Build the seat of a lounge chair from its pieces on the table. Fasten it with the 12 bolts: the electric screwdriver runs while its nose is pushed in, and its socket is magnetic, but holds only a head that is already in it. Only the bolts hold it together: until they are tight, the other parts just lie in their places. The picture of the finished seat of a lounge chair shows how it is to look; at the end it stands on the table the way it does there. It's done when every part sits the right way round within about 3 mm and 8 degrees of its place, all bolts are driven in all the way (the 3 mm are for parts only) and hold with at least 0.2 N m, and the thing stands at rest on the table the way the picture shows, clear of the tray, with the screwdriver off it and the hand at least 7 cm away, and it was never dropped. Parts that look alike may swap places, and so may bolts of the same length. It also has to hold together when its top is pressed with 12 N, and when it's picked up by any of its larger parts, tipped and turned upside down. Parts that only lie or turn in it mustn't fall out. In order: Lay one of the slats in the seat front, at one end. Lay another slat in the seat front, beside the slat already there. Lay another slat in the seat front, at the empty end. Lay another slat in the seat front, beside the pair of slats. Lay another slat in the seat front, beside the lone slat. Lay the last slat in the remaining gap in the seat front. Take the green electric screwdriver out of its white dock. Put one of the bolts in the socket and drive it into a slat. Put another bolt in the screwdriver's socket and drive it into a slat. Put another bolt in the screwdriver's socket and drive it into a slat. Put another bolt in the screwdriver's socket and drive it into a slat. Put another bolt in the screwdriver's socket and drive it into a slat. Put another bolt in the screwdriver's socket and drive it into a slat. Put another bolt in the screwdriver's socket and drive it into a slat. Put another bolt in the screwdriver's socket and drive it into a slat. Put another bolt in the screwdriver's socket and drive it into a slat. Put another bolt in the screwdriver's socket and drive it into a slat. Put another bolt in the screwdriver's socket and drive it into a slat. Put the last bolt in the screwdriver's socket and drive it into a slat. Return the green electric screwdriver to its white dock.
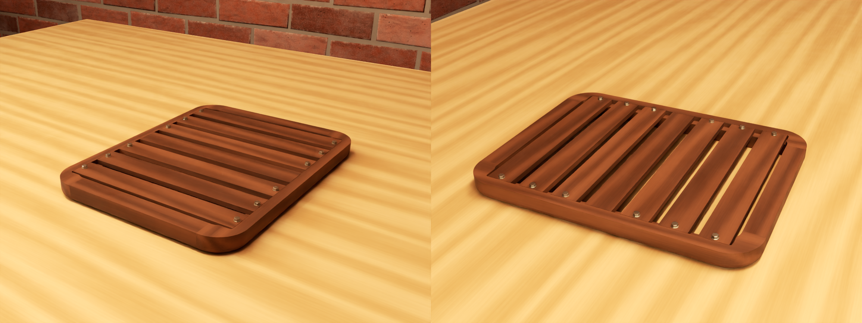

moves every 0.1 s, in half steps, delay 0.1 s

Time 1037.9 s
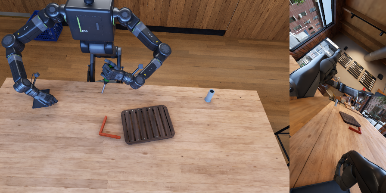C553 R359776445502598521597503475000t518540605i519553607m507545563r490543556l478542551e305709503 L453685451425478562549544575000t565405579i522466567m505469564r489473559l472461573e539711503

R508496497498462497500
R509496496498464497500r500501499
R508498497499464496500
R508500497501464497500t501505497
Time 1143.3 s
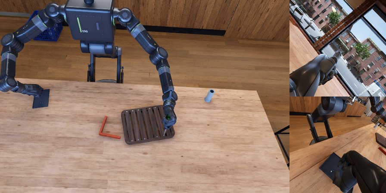C553 R331768454486598516591507542003t518533606i518560608m506543574r490540566l479539559e303707505 L530719375427494432431512572000t565405579i522467565m505470563r489473557l473461572e534716499

hold
hold
hold
hold
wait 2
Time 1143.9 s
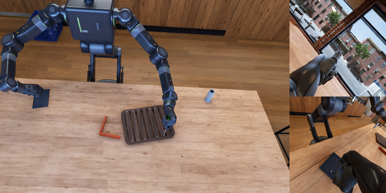C553 R331768454486598516591507542003t518533606i518560608m506543574r490540566l479539559e303707505 L530719375427494432431512572000t565405579i522467565m505470563r489473557l473461572e534716499

hold
hold
hold
hold
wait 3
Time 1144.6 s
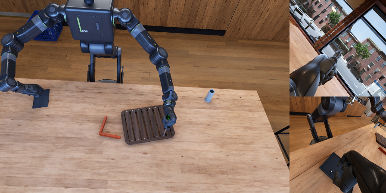C553 R331768454486598516591507542003t518533606i518560608m506543574r490540566l479539559e303707505 L530719375427494432431512572000t565405579i522467565m505470563r489473557l473461572e534716499

hold
hold
hold
hold
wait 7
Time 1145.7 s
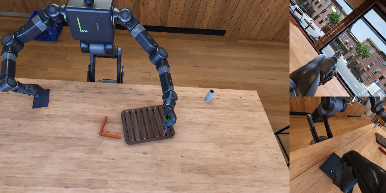C553 R331768454486598516591507542003t518533606i518560608m506543574r490540566l479539559e303707505 L530719375427494432431512572000t565405579i522467565m505470563r489473557l473461572e534716499

hold
hold
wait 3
L498500504
L493504504
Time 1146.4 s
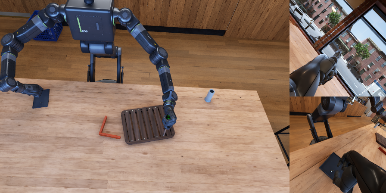C553 R331768454486598516591507542003t518533606i518560608m506543574r490540566l479539559e303707505 L530719375427494432431512572000t565405579i522467565m505470563r489473557l473461572e534716499

L493506504
L495504503
L497502502
L497500502
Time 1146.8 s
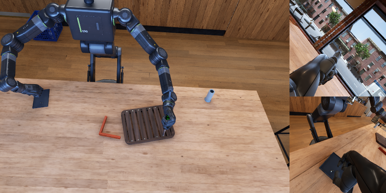C553 R331768454486598516591507542003t518533606i518560608m506543574r490540566l479539559e303707505 L529721375427494432431512572000t565405579i522467565m505470563r489473557l473461572e533717499

L498500501
L498500501
L498500501
hold
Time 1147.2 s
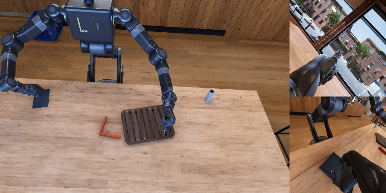C553 R331768454486598516591507542003t518533606i518560608m506543574r490540566l479539559e303707505 L529721375427494432431512572000t565405579i522467565m505470563r489473557l473461572e533717499

hold
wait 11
L499502503
L498510501
L497518502
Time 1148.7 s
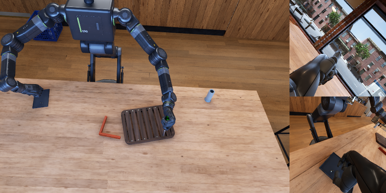C553 R331768454486598515591507542003t518533606i518560608m506543574r490540566l479539559e303707505 L529723375427494432431512572000t565405579i522467565m505470563r489473557l473461572e532717498

L498518501
L499522503r499498496
L501520502
hold
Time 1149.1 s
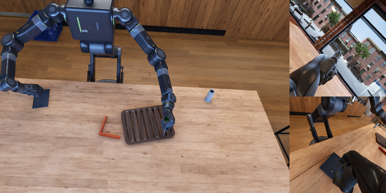C553 R331768454486598515591507542003t518533606i518560608m506543574r490540566l479539559e303707505 L529724375427494432432513572000t565405579i522467565m505470563r489473557l473461572e531717497

L501518502
hold
hold
L502518503
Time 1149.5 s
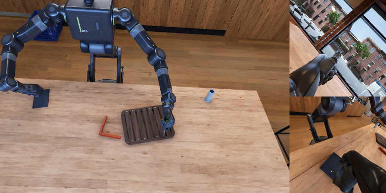C553 R331768454486598515591507542003t518533606i518560608m506543574r490540566l479539559e303707505 L528724375427495432432513572000t565405579i522467565m505470563r489473557l473461572e531717497

hold
hold
L504518502
hold
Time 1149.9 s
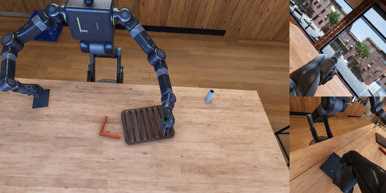C553 R331768454486598515591507542003t518533606i518560608m506543574r490540566l479539559e303707505 L528724375427495432432513572000t565405579i522467565m505470563r489473557l473461572e531717497

hold
L502518503
hold
hold
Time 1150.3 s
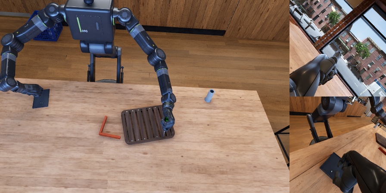C553 R331768454486598515591507542003t518533606i518560608m506543574r490540566l479539559e303707505 L528724375427495432432513572000t565405579i522467565m505470563r489473557l473461572e531718497

L504518502
hold
hold
L502518503
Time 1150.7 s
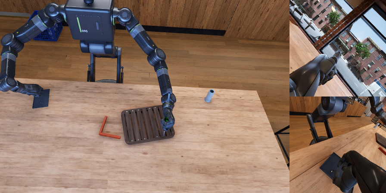C553 R331768454486598515591507542003t518533606i518560608m506543574r490540566l479539559e303707505 L528725375427495432432513572000t565405579i522467565m505470563r489473557l473461572e531718497

hold
L502518503
hold
hold
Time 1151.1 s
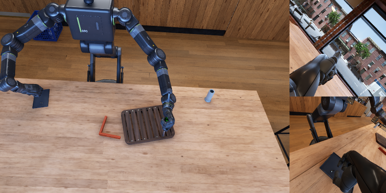C553 R331768454486598515591507542003t518533606i518560608m506543574r490540566l479539559e303707505 L528725375427495432432513572000t565405579i522467565m505470563r489473557l473461572e531718497

L502520503
hold
hold
hold
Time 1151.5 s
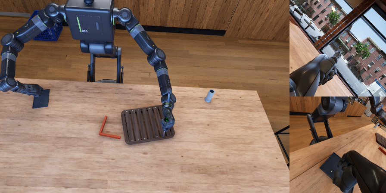C553 R331768454486598515591507542003t518533606i518560608m506543574r490540566l479539559e303707505 L528725375427495432432513572000t565405579i522467565m505470563r489473557l473461572e531718497

hold
hold
hold
hold
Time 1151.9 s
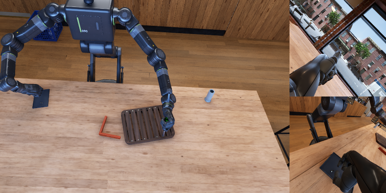C553 R331768454486598515591507542003t518533606i518560608m506543574r490540566l479539559e303707505 L528725375427495432432513572000t565405579i522467565m505470563r489473557l473461572e531718497

hold
hold
hold
L501518502r500498495
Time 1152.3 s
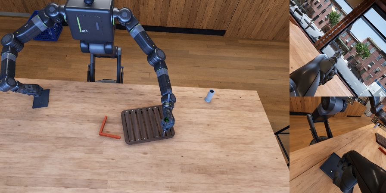C553 R331768454486598515591507542003t518533606i518560608m506543574r490540566l479539559e303707505 L528725375427495431431513572000t565405579i522467565m505470563r489473557l473461572e531718497

hold
hold
hold
hold
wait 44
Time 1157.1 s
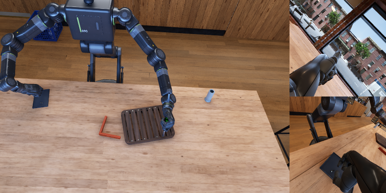C553 R331768454486598515591507542003t518533606i518560608m506543574r490540566l479539559e303707505 L528725375427495432432513572000t565405579i522467565m506470563r489473557l473461572e530718497

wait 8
L502516503
L502510503
L505506511495500503500
L508504523487500506500
L509504539478500507500
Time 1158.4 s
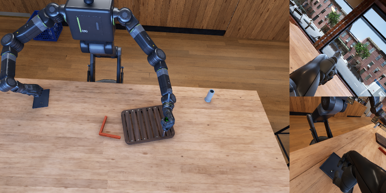C553 R331768454486598515591507542003t518533606i518560608m506543574r490540566l479539559e303707505 L529725376427494432432514572000t565405579i522467565m506470563r489473557l473461572e531718498

L510502551469500508500e490534521
R501500502500498500500 L511506557465500509500
R501504502 L513510561463500510500
R499510503500496500500 L512514562464500511500
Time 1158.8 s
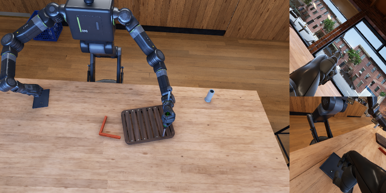C553 R331768454486598515590506543003t518533606i518560608m506543574r490540566l479539559e303707505 L531723387428475435431526567000t565405579i522467565m505470563r489473557l473461572e529725503

R498512504500496500500 L511514560464500511500
R498514504500496500500 L508512545474500508500
R498516504500494500500 L504508524486500504500
R498518504 L500502507
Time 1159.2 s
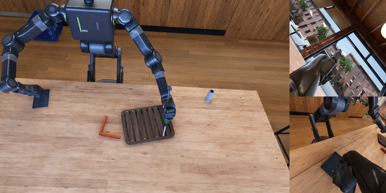C553 R330771454485598515589506545003t518533606i518560608m506543574r490540566l479539559e304708505 L533723396430461441429535561000t565405579i522467565m505470563r489473557l473461572e526729504

R496516505500494500500 L499496503
R496514505 L498486504
R498510504498496501500 L498474504
R501512504 L499458506
